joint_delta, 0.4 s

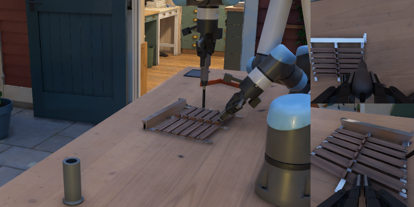R joints 56 26 139 198 115 -146, 307 1 39, 63 18 -76, 26 -97 -1, 6. L joints 44 21 88 108 90 36, 413 -109 196, 0 1 -100, -14 -99 -1, 34. Camera 13 1418 513, 35 -89 -29, -93 -37 1

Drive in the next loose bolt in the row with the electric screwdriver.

R499504500503498499502 L499498503502496499490
